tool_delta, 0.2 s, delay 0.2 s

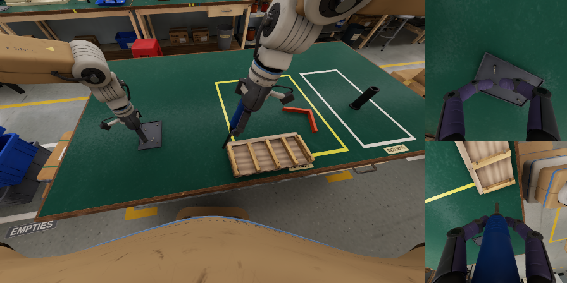R 66 316 258, -22 97 -3, -17 -7 -98, 24, tips 0 -20 146, 0 21 147. L -284 481 331, 1 100 -1, -62 1 78, 9, tips 0 13 130, 0 -13 131. Base. Head 0 57. Camera 519, 0 84 54, 100 0 0

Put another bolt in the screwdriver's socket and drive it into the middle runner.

R453523515502503500485t500528486i500461478 L501501501499499504501t500500500i500500500
